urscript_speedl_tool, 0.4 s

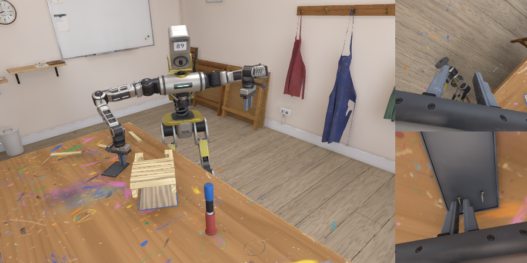R -490 852 1452, 0 100 0, -94 0 34, 10. L 256 585 1560, 0 100 0, -58 0 -82, 46. Base. Camera 868, -3 42 91, 100 6 0

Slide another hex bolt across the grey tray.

speedl(in_tool([0.102, 0.050, -0.032, 0.00, 0.00, 0.00]), a=5) # right
rq_move(232) # right
speedl(in_tool([0.000, 0.000, 0.000, 0.00, 0.00, 0.00]), a=5) # left
rq_move(149) # left
set_base([0.000, 0.000, 0.000])
